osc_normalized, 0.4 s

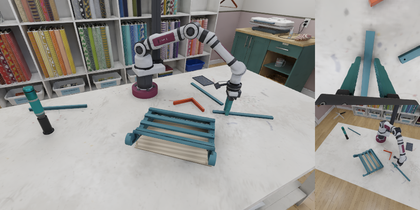R 405 321 18, 0 0 -100, -82 57 0, 32. Camera 926 -336 564, -75 35 -56, 42 91 0

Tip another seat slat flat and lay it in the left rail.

[0.000, -0.001, -0.004, 0.000, 0.000, 0.000, 0.99]
